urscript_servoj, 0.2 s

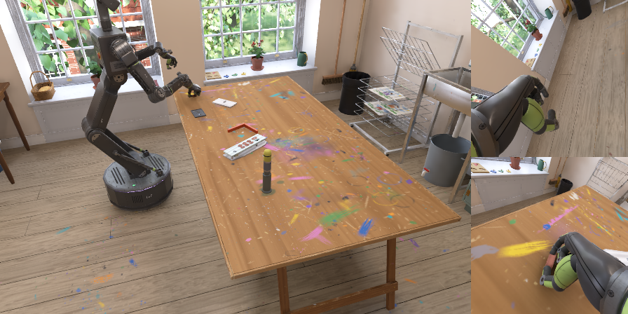R joints 22 17 -37 86 19 -55 38, 520 -66 0, -2 29 -96, 100 7 0, 14, tips 18 25 107, 17 66 108, 6 44 64, -10 41 57, -21 41 52. L joints 25 36 -27 110 13 -92 57, 500 280 123, 0 0 -100, -89 -46 0, 17, tips 17 -24 106, 17 -69 107, 7 -44 74, -10 -40 66, -21 -39 60. Torso joints 458. Base. Camera -382 -2255 980, 41 73 -55, 86 -51 -3
servoj([0.3871, 0.2961, -0.6460, 1.5077, 0.3359, -0.9644, 0.6562]) # right
rq_move(217) # right
set_thumb([0.018, 0.025, 0.107]) # right
set_index([0.017, 0.066, 0.108]) # right
set_middle([0.006, 0.044, 0.064]) # right
set_ring([-0.010, 0.041, 0.057]) # right
set_little([-0.021, 0.041, 0.052]) # right
servoj([0.4288, 0.6244, -0.4793, 1.9165, 0.2201, -1.6124, 0.9876]) # left
rq_move(209) # left
set_thumb([0.017, -0.024, 0.106]) # left
set_index([0.017, -0.069, 0.107]) # left
set_middle([0.007, -0.044, 0.074]) # left
set_ring([-0.010, -0.040, 0.066]) # left
set_little([-0.021, -0.039, 0.060]) # left
set_torso([0.458])
set_base([0.000, 0.000, 0.0000])

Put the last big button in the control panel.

servoj([0.4210, 0.2551, -0.7036, 1.5157, 0.1679, -1.0907, 0.6848]) # right
rq_move(254) # right
set_thumb([0.017, 0.031, 0.104]) # right
set_index([0.019, 0.058, 0.104]) # right
set_middle([0.006, 0.045, 0.063]) # right
set_middle([0.007, -0.044, 0.073]) # left
set_little([-0.021, -0.039, 0.059]) # left
